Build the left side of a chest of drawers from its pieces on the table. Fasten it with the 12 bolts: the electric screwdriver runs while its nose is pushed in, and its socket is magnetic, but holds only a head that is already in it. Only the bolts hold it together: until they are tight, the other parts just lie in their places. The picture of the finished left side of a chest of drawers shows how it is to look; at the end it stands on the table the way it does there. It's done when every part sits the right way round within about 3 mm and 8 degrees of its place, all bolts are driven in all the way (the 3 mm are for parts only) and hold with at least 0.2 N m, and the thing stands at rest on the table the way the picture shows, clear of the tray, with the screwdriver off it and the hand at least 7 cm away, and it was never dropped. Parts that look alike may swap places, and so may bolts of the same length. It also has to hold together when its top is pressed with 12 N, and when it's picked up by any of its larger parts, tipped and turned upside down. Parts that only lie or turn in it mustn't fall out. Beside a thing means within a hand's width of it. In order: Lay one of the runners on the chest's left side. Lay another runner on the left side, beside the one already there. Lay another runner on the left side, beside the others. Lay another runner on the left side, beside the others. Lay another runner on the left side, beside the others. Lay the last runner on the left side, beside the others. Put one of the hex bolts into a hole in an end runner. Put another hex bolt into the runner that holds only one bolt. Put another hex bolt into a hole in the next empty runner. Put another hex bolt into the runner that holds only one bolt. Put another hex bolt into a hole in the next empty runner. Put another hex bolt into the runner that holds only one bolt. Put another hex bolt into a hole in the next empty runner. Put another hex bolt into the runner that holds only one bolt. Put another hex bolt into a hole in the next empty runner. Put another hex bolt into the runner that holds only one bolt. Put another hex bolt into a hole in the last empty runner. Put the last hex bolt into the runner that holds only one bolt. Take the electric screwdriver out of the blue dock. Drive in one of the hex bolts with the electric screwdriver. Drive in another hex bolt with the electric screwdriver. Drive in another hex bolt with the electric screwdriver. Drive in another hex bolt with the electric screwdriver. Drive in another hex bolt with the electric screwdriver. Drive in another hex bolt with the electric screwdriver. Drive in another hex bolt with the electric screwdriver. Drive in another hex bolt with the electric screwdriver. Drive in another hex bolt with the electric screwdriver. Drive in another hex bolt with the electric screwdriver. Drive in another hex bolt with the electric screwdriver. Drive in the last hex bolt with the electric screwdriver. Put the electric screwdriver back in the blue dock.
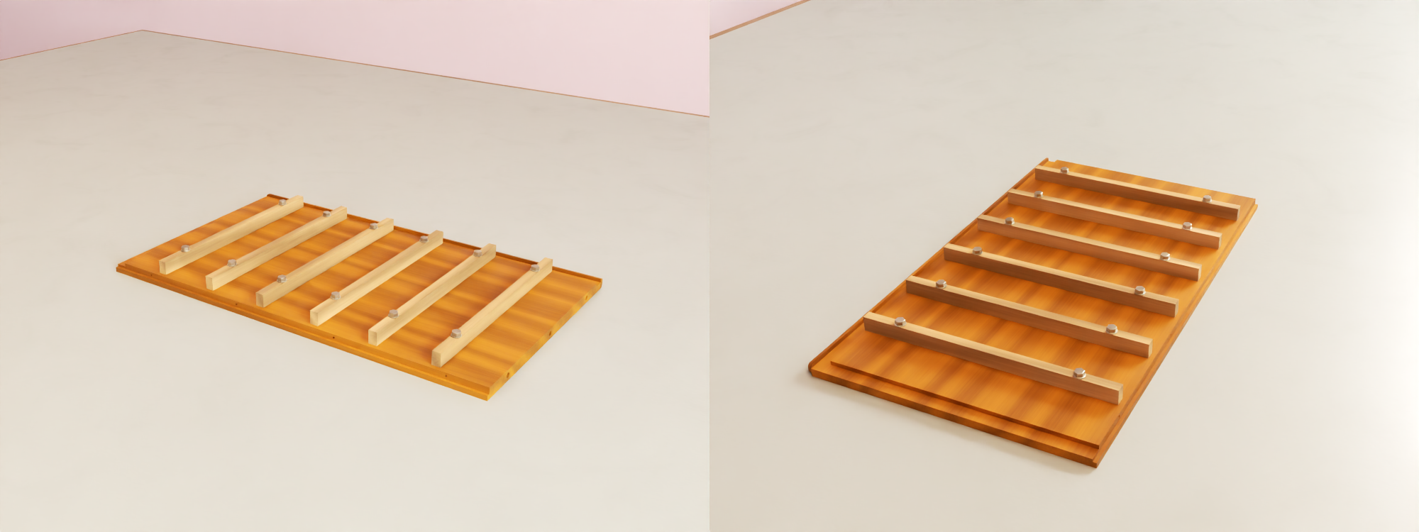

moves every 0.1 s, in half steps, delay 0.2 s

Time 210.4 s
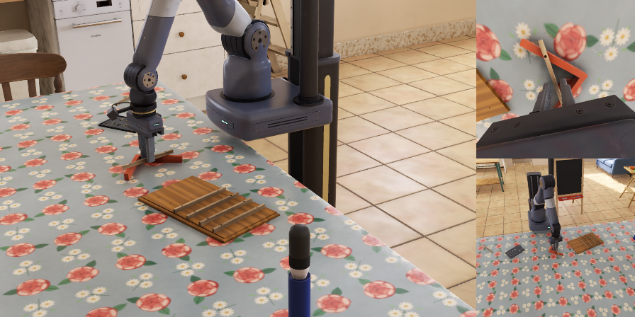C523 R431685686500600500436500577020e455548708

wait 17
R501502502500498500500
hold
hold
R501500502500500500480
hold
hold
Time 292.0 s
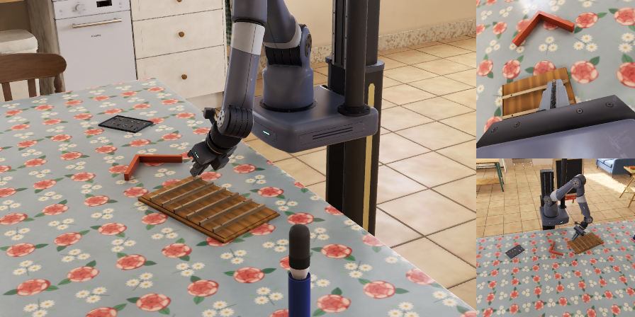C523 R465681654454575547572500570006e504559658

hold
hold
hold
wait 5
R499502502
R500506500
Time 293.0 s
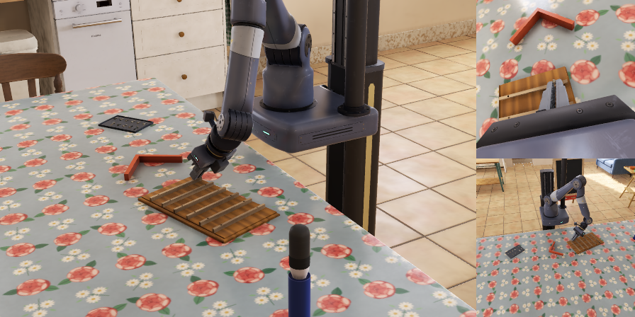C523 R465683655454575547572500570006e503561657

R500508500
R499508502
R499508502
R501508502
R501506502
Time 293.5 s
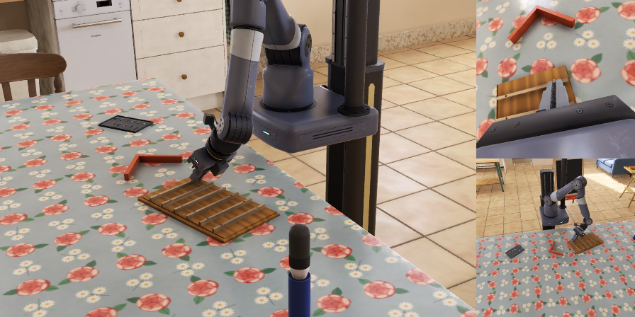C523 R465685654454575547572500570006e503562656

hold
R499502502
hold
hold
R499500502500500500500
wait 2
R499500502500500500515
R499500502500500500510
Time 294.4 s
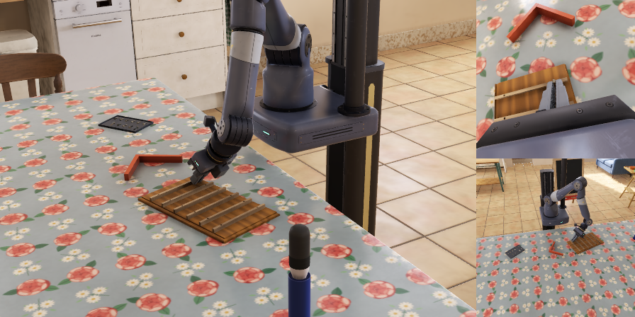C523 R465686654454575547572500570006e503563655

hold
hold
hold
hold
hold
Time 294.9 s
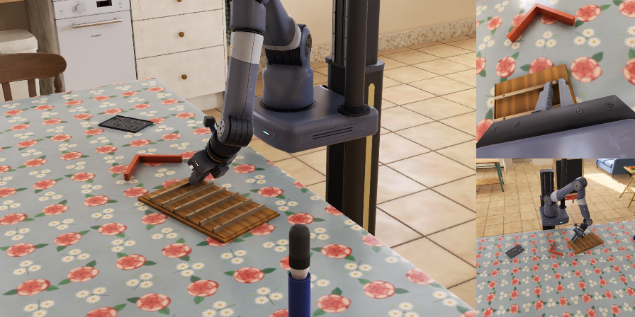C523 R465687654454575547572500570016e503564655

hold
hold
hold
hold
hold
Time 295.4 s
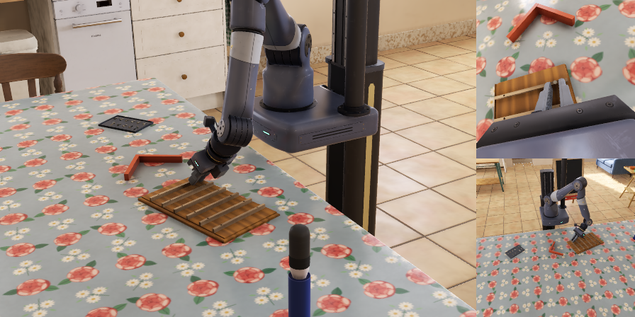C523 R465687654454575547572500570016e503564655

hold
hold
hold
hold
hold
hold
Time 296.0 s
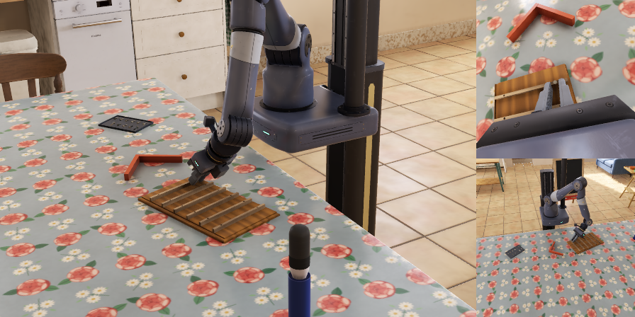C523 R465687654454575547572500570016e503564655

hold
hold
hold
hold
hold
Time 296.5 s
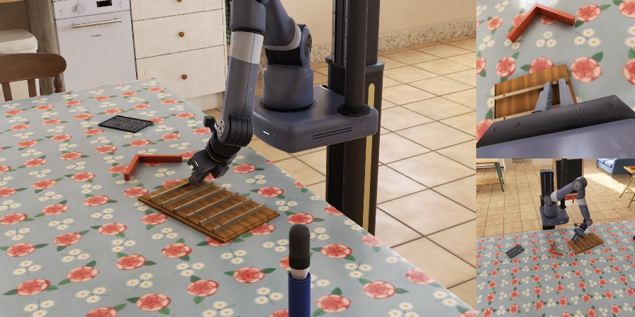C523 R465687654454575547572500570016e503564655

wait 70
R501498502
R501490502
R499480504
R497466505501500498500
R493456511503498497500
R486454523511492490500
R477460539519488482500
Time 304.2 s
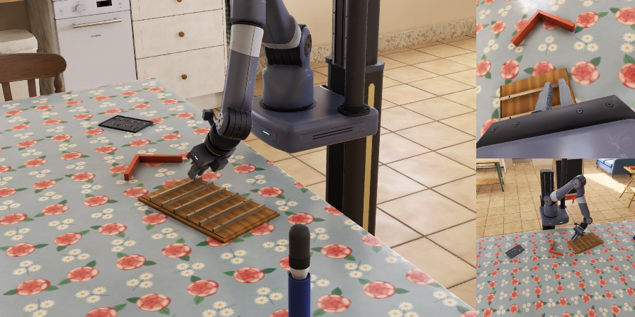C523 R464681655454575548571499570016e503560658

R468474560528484472500
R460486572532480465500
R453494583534478459500
R450498586530478456500
R450500586527478453500
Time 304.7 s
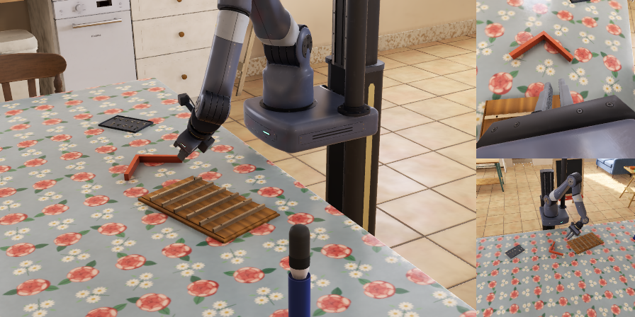C523 R456674669464573558556467576016e497554666

R450498586525480453500
R451498584521482452500
R450498586515482450500
R450496586511482451500
R453496585508482453500
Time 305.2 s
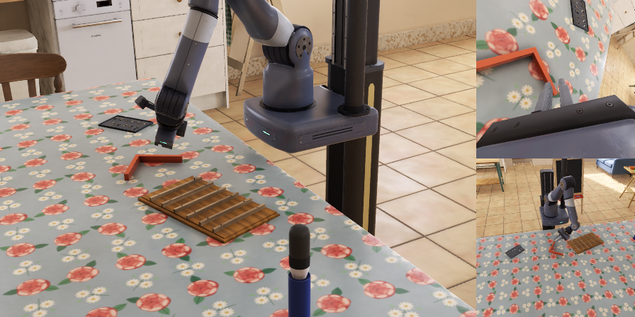C523 R443674693485571569518433572016e481556676

R453496585504482453500
R450496586500480452500
R448496588498480454500
R449498584495480455500
R449498582493478457500
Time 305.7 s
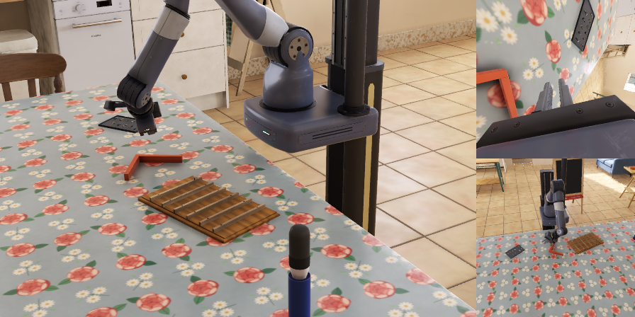C523 R429673716506570571474432569016e466559692

R449496584490476458500
R451494584488476460500
R453494585487476462500
R453496585487474463500
R452498587484472465500
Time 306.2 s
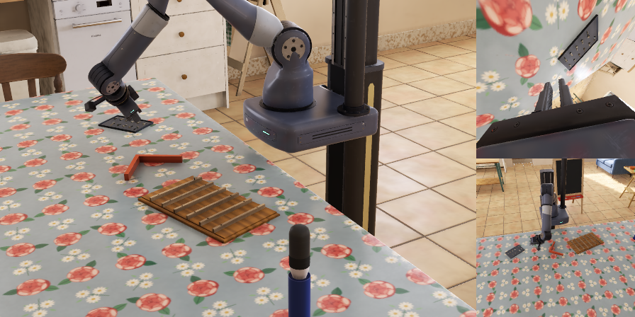C523 R415672740520572567437457565016e457564709

R450500586482470466500
R452504580483470469500
R462508566488474474500
R470516550491480481504
R482528530493486488500
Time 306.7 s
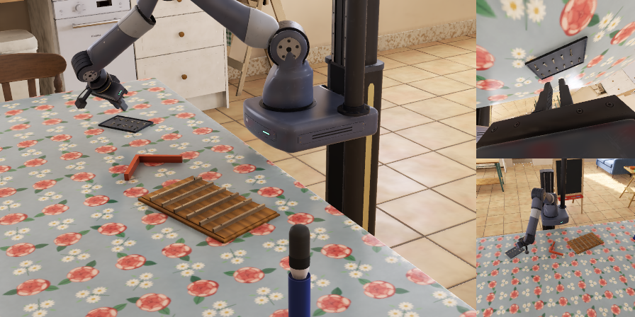C523 R402673763527574562413491549016e450571724

R492538516497492495500
R498538506500496500497
R501534502500500500500
R499522502500500500500
R500514500
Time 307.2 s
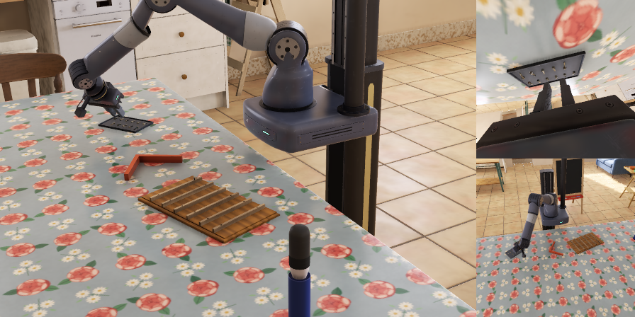C523 R399682769528574561409500542017e445580729

hold
hold
hold
R502500501
hold
hold
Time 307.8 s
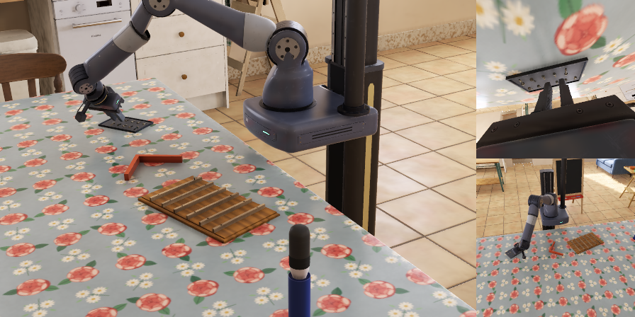C523 R399684769528574561409500542017e444583729

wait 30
R500500500500500500497
R499504502500502500507
R499508502500504500500
R499510502500504500500
R500510500
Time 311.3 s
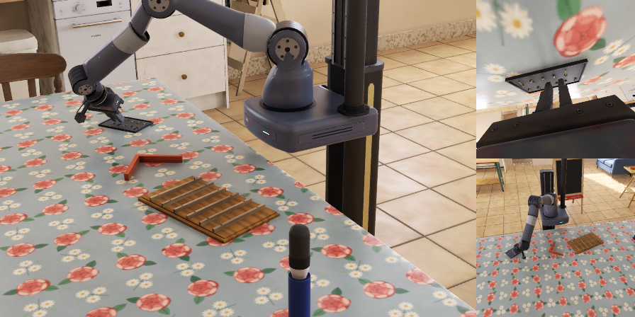C523 R398685769528574561409500542014e444584729

R502510501
R502508501
R502502501500500500503
hold
R502498501499500502496
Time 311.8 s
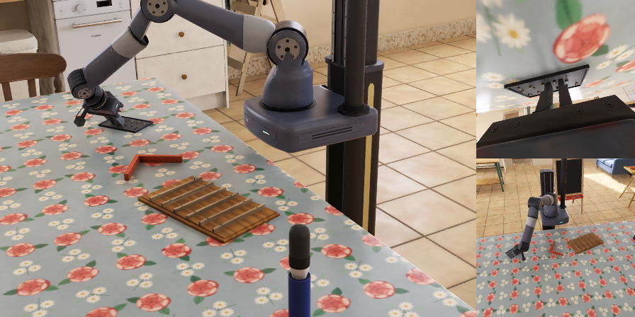C523 R398688769529574560410500544015e443587730

hold
hold
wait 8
R502498501500500500487
hold
hold
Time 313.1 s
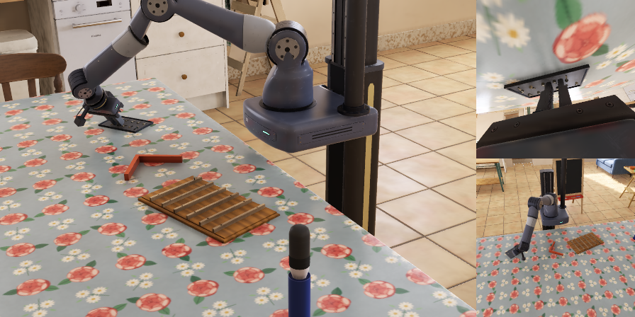C523 R398688769529575560410500544012e443587730

hold
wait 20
R502494501
R502486501
R503474497500502500500
R506464491501504502500
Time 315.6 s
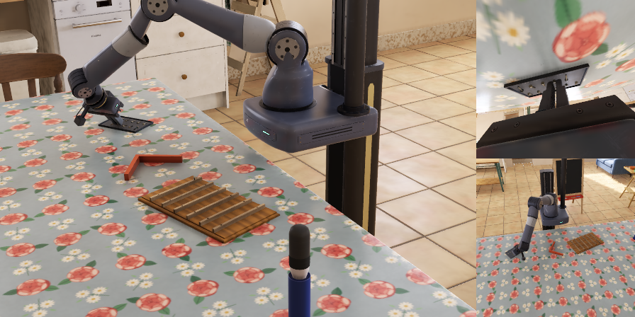C523 R398687769529575560410500544006e443586730

R511458476504506507500
R515460458507510512500
R520470439512516518500
R529482423515520523500
R534490412516522527500
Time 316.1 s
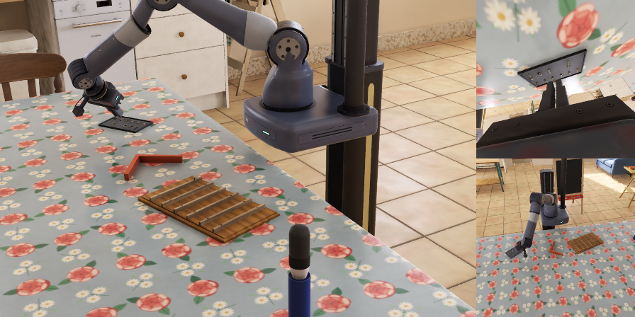C523 R400678762527574561413491549006e446578726

R537492406515522531500
R537494406514522533500
R534494410514520535500
R535494408511520536500
R537496406509518537500
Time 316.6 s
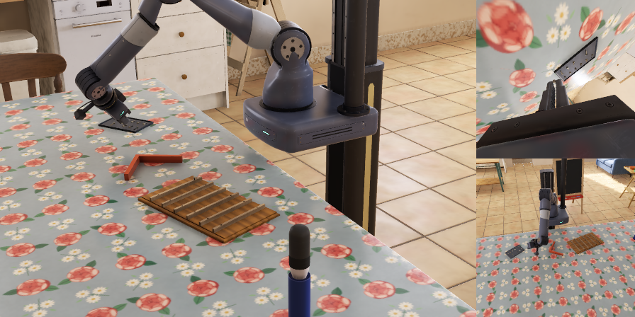C523 R409676738520571567431461561006e451571711

R537496408508518539500
R535494408506518541500
R533494407503518542500
R533494407501518544500
R535496408499516543500
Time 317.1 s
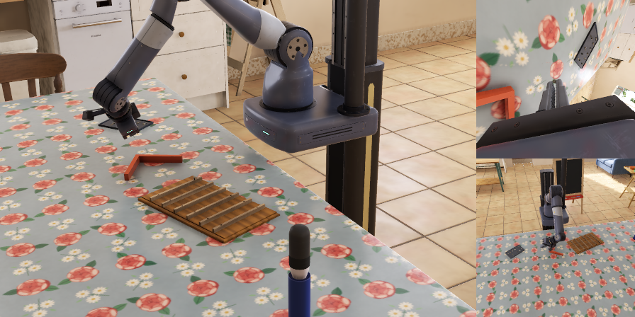C523 R418675711505570571462435566006e460566693

R535496408497516545500
R537496408492518545500
R539494409488518546500
R539492409486518546500
R536494410481520547500
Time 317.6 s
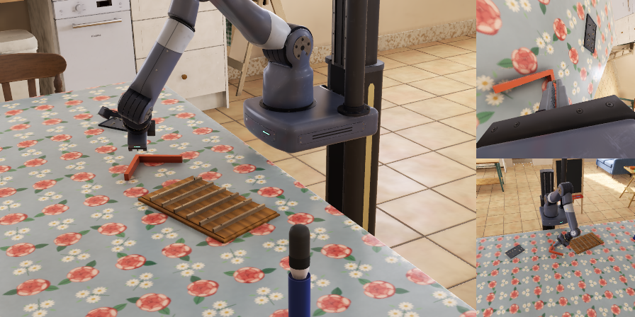C523 R427674685487570570503429571006e471564678

R532496411478522546500
R530496409476522545500
R530496409472522542500
R532498409470524542500
R534498412469526539500
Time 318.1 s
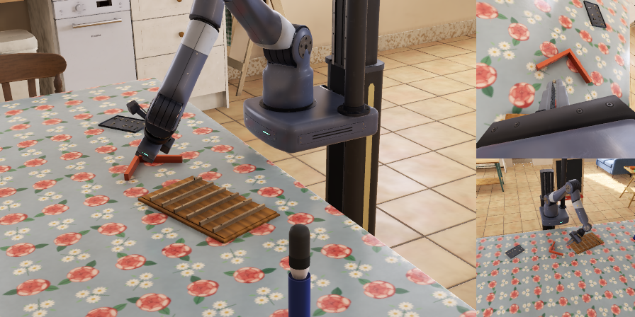C523 R436672660468572561544454577006e484563666

R532500417468524537500
R527508430470520529500
R518518449478514521500
R510526470486510513500
R505532489492504506500
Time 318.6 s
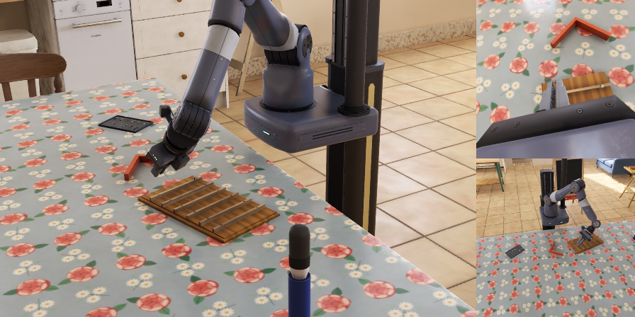C523 R444674637455575549569494572006e494565658

R501528498
R499520502
R500508500
R501502502
R501500502
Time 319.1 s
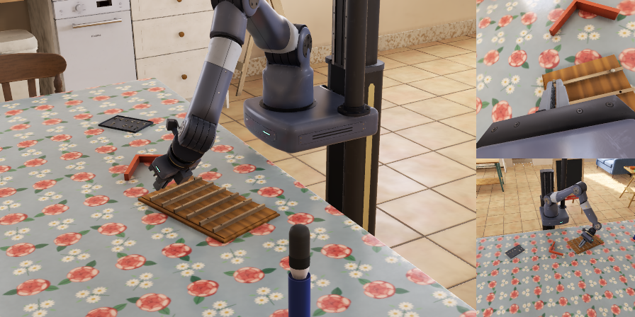C523 R444681634453575547571500570006e494570654

hold
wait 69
R501504502
R499508502
R499510504
R501510504
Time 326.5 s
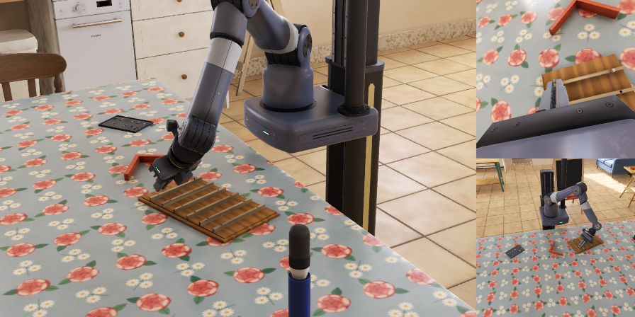C523 R444681634454575547571500570006e494571654

hold
hold
R499498502
hold
hold
hold
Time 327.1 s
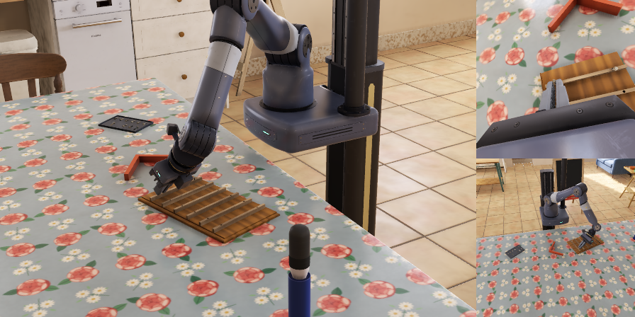C523 R444683634453575547571500570006e494572653

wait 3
R501504502
R501508502
R500508500
R500508500
R501508502
R501506502
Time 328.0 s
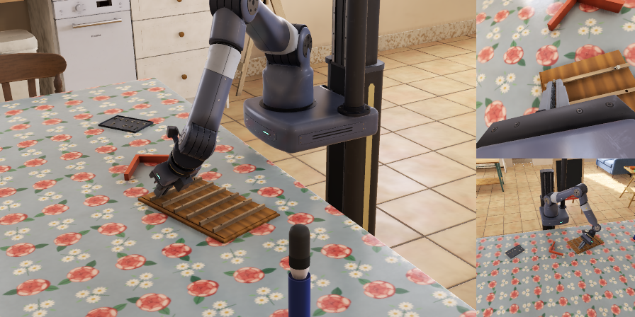C523 R444685634453575547571500570006e494573652

hold
R499500502
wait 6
R501500502500500500514
R501500502500500500510
hold
